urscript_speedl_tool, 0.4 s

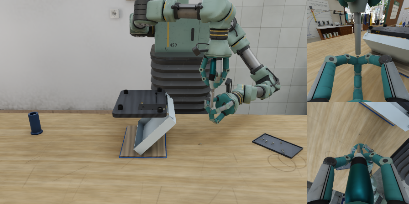R 214 275 872, -1 100 -6, 5 6 100, 22, tips 0 -19 146, 20 12 147, -13 9 146. L 203 390 864, -73 7 -68, -62 -48 62, 0, tips 0 7 132, 6 -5 132, -7 -4 132. Base. Camera 515, 0 37 93, 100 1 0

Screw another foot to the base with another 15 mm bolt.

speedl(in_tool([-0.001, 0.001, 0.011, -0.03, 0.00, -0.42]), a=5) # right
rq_move(241) # right
set_thumb([0.000, 0.000, 0.000]) # right
set_index([0.000, 0.000, 0.000]) # right
set_middle([0.000, 0.000, 0.000]) # right
speedl(in_tool([0.000, 0.000, 0.000, 0.00, 0.00, 0.00]), a=5) # left
rq_move(255) # left
set_thumb([0.000, 0.000, 0.000]) # left
set_index([0.000, 0.000, 0.000]) # left
set_middle([0.000, 0.000, 0.000]) # left
set_base([0.000, 0.000, 0.000])
